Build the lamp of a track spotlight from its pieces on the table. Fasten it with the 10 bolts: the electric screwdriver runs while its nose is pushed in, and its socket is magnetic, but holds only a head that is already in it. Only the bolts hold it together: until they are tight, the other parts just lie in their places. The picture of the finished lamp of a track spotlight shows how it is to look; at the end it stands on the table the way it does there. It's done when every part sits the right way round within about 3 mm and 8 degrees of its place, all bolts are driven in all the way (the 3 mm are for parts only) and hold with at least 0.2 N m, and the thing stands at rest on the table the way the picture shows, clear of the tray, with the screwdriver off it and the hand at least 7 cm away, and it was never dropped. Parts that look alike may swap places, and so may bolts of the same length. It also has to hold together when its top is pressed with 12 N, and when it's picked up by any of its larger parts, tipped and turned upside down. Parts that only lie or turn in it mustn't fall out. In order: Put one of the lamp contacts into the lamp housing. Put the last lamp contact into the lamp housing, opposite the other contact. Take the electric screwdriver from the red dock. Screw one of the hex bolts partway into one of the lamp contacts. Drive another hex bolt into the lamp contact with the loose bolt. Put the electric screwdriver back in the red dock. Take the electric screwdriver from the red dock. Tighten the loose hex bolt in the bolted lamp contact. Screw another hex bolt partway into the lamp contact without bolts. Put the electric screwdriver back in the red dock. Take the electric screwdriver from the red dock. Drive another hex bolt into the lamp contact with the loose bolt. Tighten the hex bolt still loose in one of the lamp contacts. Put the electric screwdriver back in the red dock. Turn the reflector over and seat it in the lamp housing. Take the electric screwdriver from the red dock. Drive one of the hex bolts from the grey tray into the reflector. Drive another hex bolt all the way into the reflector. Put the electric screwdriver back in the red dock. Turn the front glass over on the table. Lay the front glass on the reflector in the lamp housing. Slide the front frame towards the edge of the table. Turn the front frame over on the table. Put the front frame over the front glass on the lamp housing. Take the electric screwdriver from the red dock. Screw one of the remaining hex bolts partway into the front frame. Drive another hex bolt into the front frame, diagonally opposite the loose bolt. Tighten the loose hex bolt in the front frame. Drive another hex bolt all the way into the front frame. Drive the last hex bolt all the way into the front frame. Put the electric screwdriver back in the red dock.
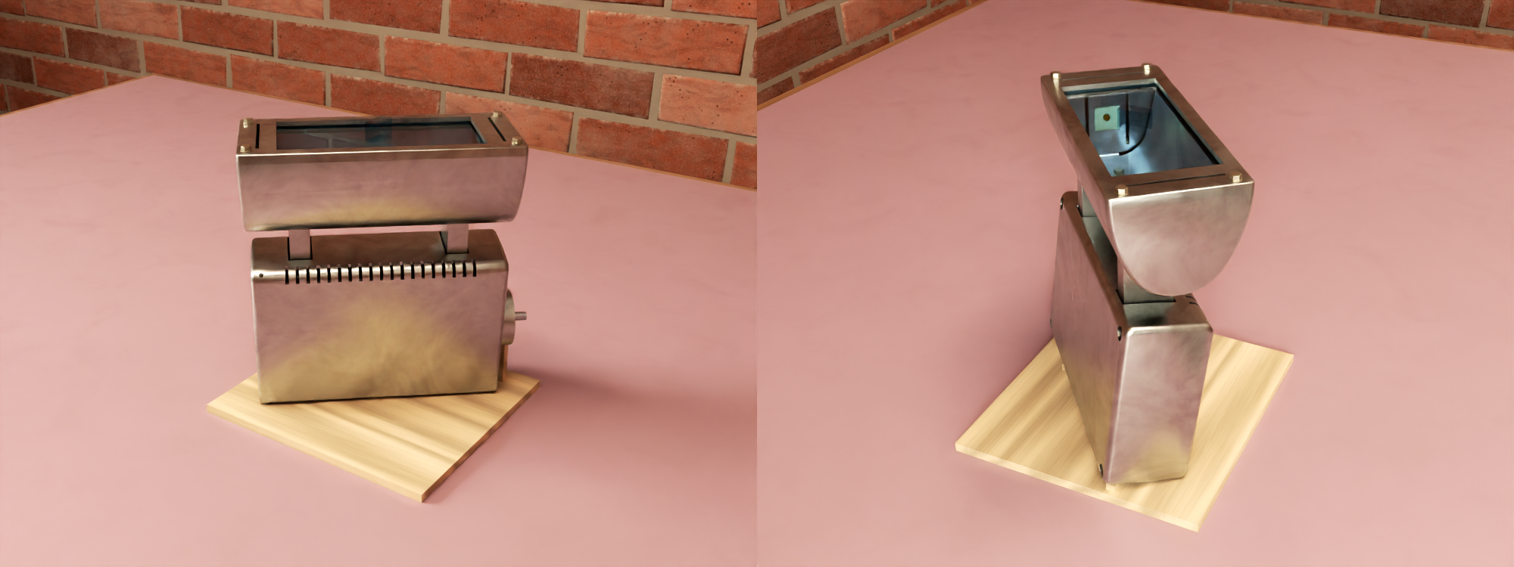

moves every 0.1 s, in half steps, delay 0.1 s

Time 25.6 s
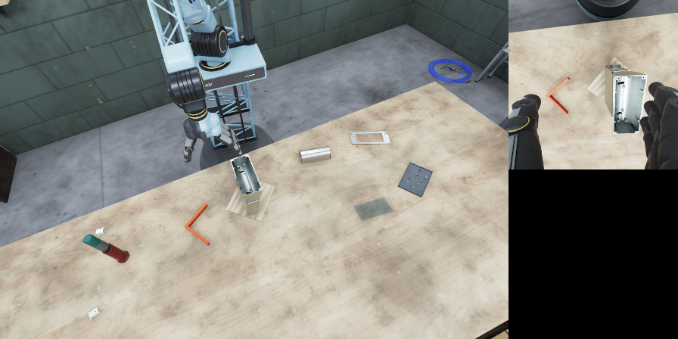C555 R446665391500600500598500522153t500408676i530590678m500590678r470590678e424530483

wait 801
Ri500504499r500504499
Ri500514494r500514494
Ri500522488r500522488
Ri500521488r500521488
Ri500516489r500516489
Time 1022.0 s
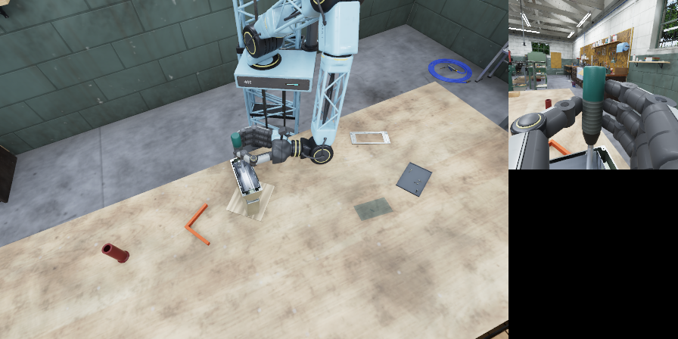C555 R472662391401487503503500600026t500474675i530523678m500523677r470523677e547564434

hold
hold
R500506500
hold
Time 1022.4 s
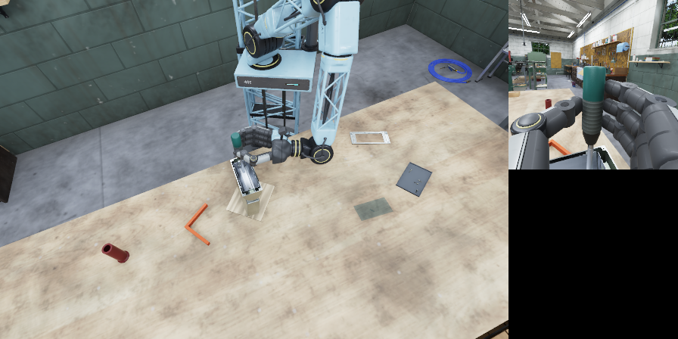C555 R472662391401487503503500600026t500474675i530523678m500523677r470523677e547564434

R500504500
hold
R500504500
hold
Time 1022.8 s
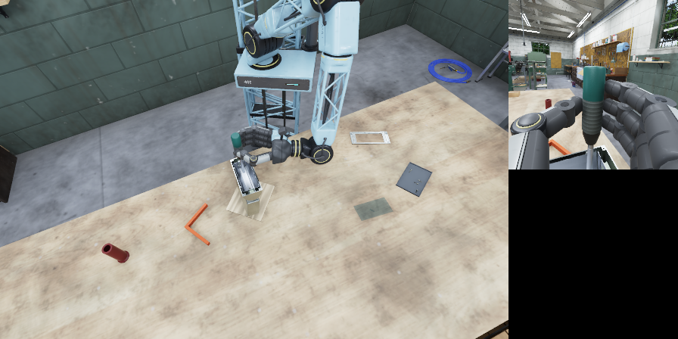C555 R472662391401487503503500600026t500474675i530523678m500523677r470523677e547564434

R500506500
hold
R500504500
hold
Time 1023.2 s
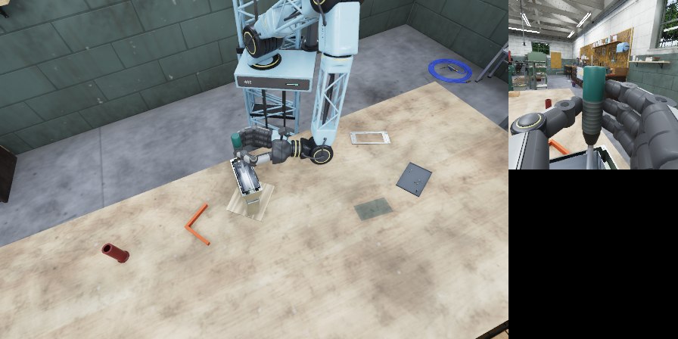C555 R472662391401487503503500600026t500474675i530523678m500523677r470523677e547565434

hold
R500506500
hold
R500504500
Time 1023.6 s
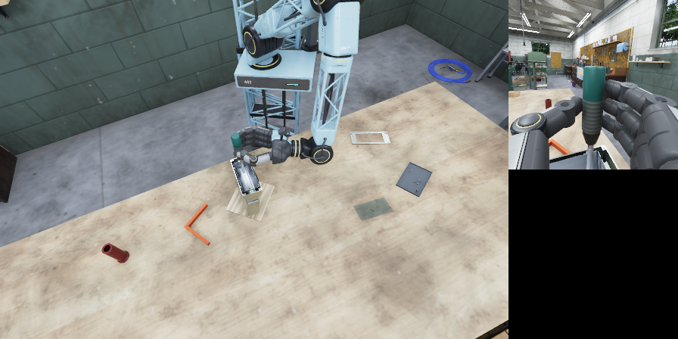C555 R472662391401487503503500600026t500474675i530523678m500523677r470523677e547565434

hold
hold
R500506500
Rm500487495r500488496
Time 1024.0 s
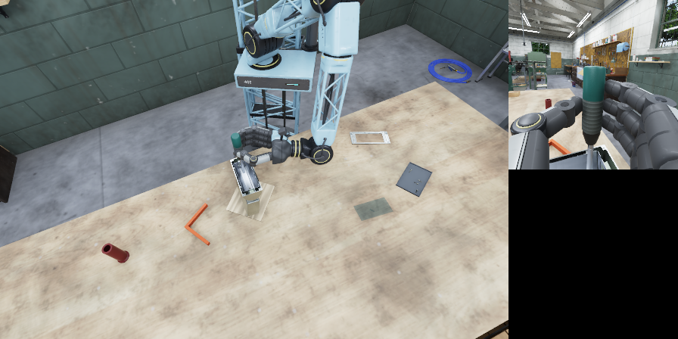C555 R472662391401487503503501600026t500475674i530524679m500524678r470524678e547565434

Rt500519493i500484494m500485494
Ri500486495m500486495
Rt500521492m500487496
hold
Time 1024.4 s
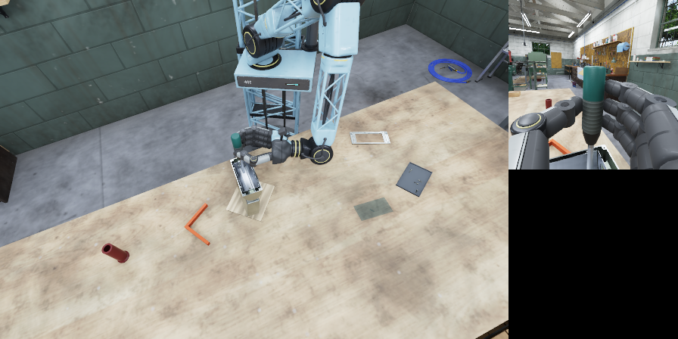C555 R472663391401487503503501600026t500474675i530523678m500523677r470523678e547565434

hold
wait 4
R500506500
hold
hold
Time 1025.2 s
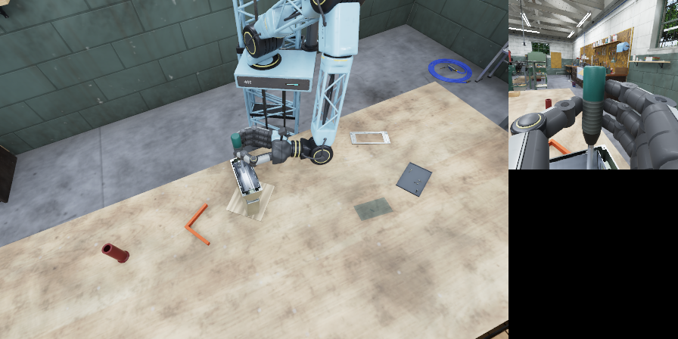C555 R472663391401487503503501600026t500475675i530523678m500523677r470523678e547565434

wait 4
Re513506502
hold
hold
R500504500
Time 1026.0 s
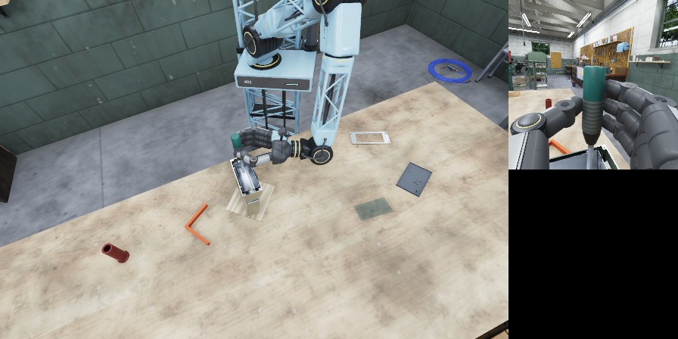C555 R472663391401487503503500600026t500475675i530523678m500523677r470523678e548565434

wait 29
Ri500486495
hold
hold
hold
hold
hold
hold
hold
hold
hold
hold
hold
hold
hold
hold
hold
hold
hold
hold
hold
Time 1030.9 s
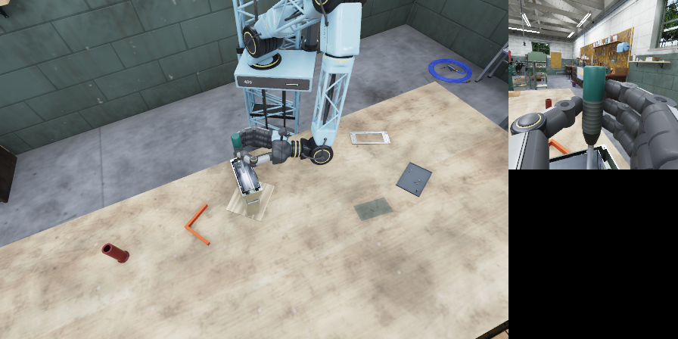C555 R472663391401487503503500600026t500474675i530523678m500523677r470523678e548565434

hold
hold
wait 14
R501500501
R501496501
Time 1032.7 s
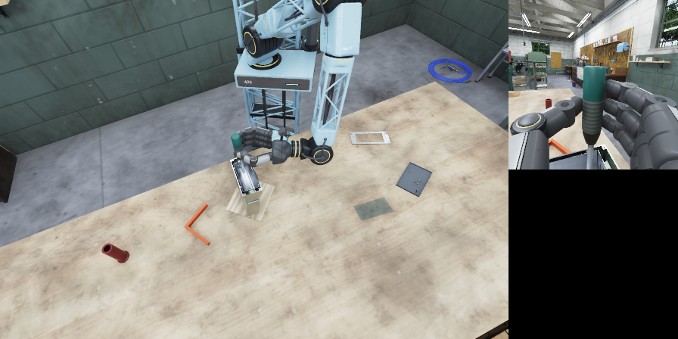C555 R472663391401487503503500600026t500474675i530523678m500523677r470523678e548565434

R499494501
R499486501
R499474501t500520493
R499460501
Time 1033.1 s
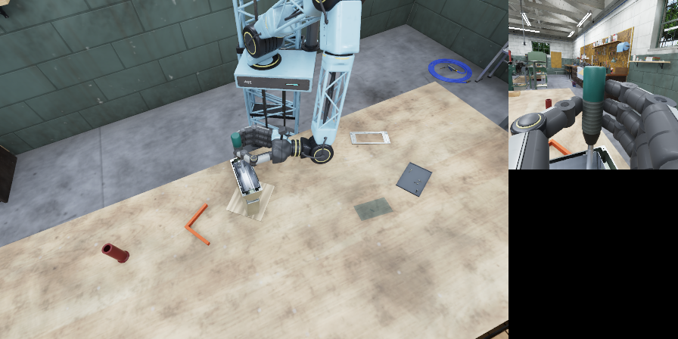C555 R472660391401488503503500600026t500474675i530523678m500523677r470523678e547562436

R499454499
R497448497t500521492
R496444496
R488448490
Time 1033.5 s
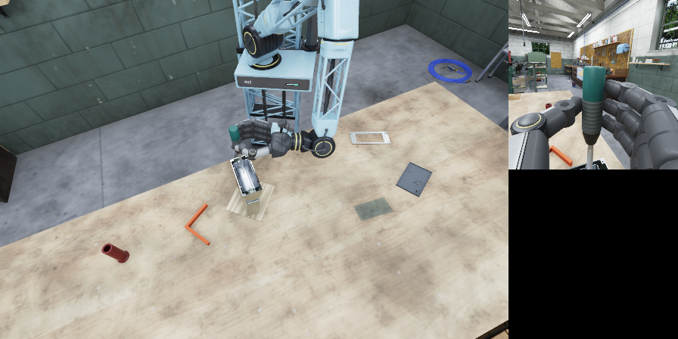C555 R471650390401488503503500600026t500474675i530523678m500523677r470523678e544554442

R478458479
R467470468501498501500
R458482457
R448494447
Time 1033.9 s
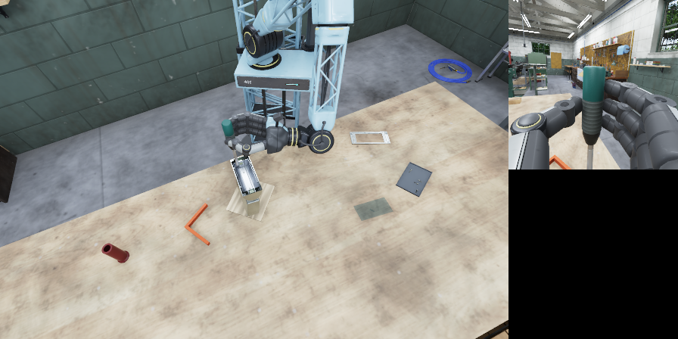C555 R466642385401488503503500600026t500474675i530523678m500523677r470523678e540552442

R438504440499498501500
R430510437499496501500
R426514435500496500500
R423516435
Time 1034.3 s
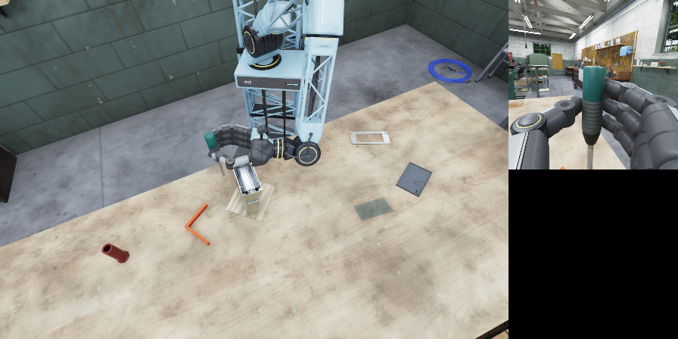C555 R452643372401487502502500600026t500474675i530523678m500523677r470523678e534558434

R420516435500496500500
R416516439500494500500
R416514442
R414514443
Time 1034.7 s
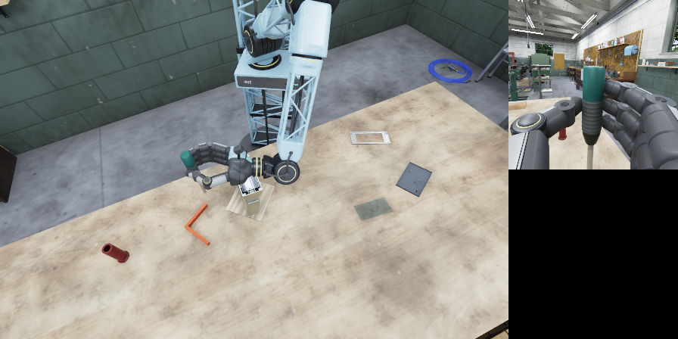C555 R435646358401487501501500600026t500474675i530523678m500523677r470523678e527566424

R414516446500496500500
R411516449500494500500
R408514451
R407514453501496499500e443532471
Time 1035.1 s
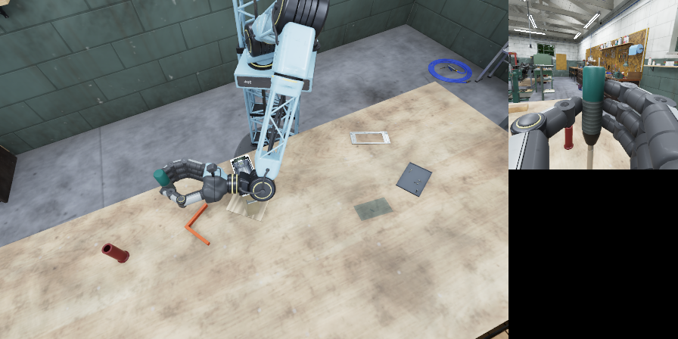C555 R416650346401487499499500600026t500474675i530523678m500523677r470523678e517574416

R405516454500494497500
R404514458i500487496
R405514463500496500500
R404514464500496500500
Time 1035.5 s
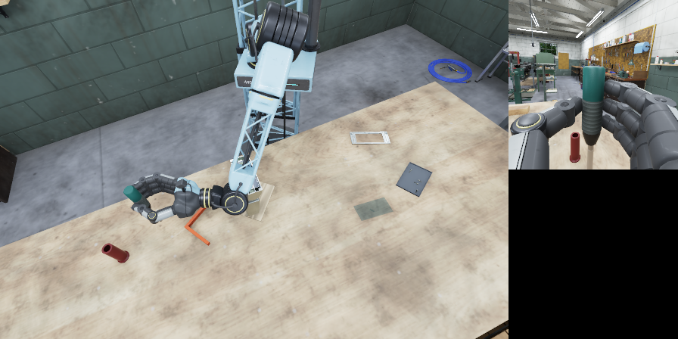C555 R395653337401487498498500600026t500474675i530522678m500523677r470523678e505583410

R404514467500496500500
R402514471500496500500
R402514471500494500500e434540485
R403514473
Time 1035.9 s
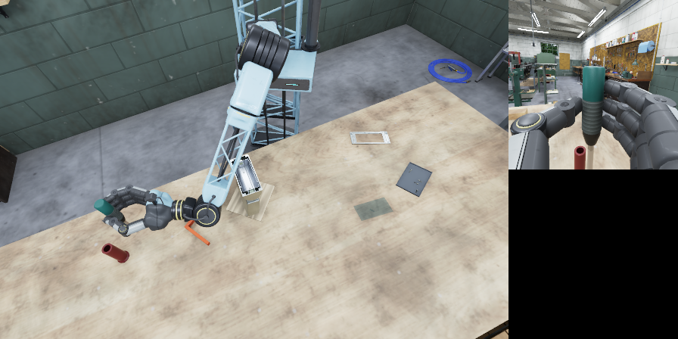C555 R374656330401487496496500600026t500474675i530522678m500523677r470523678e492593405

R403516475
R414518479500496500500
R426524482
R441524487500496500500
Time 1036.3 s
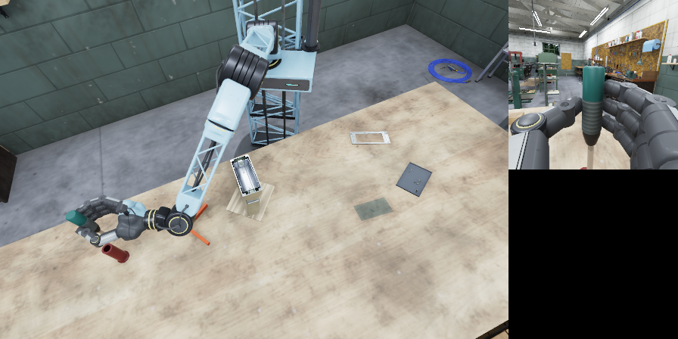C555 R354660324401487495495500600026t500474675i530522678m500523677r470523678e479603403

R452524490
R470524495
R483522497
R494516497
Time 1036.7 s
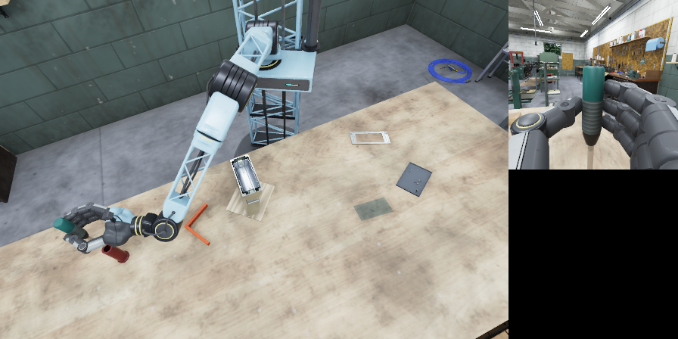C555 R345665322401487494494500600026t500474675i530522678m500523677r470523678e473610402

R499510501
R500506503i500488496
hold
hold
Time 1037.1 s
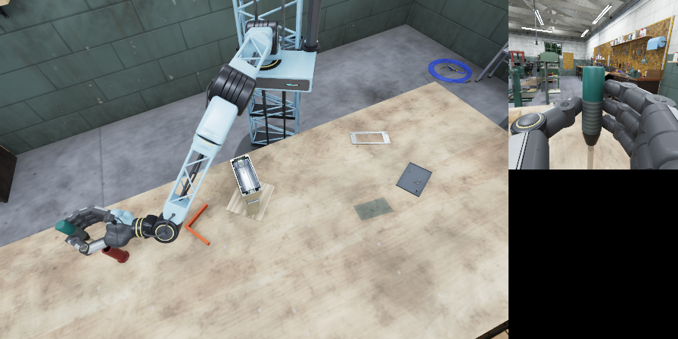C555 R345667322401487494493500600026t500474675i530522678m500523677r470523678e473612402

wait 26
R500500500
R500502500
R500508500
R499518501497500500500
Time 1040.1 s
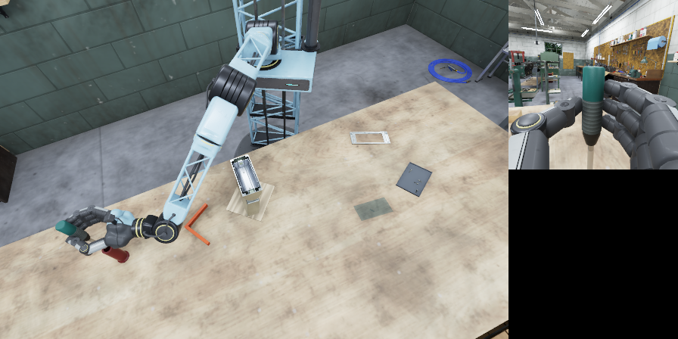C555 R345668322401487494493500600026t500474675i530522678m500523677r470523678e473612402

R499530501e490518498
R500542500
R500554500
R501568499
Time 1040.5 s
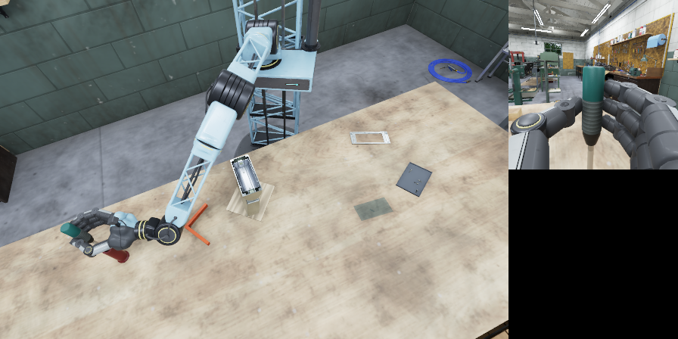C555 R345676322401487494494502600026t500474675i530522678m500523677r470523678e471619401

R500570500
R501564501
R501552501
R501536501500498500500
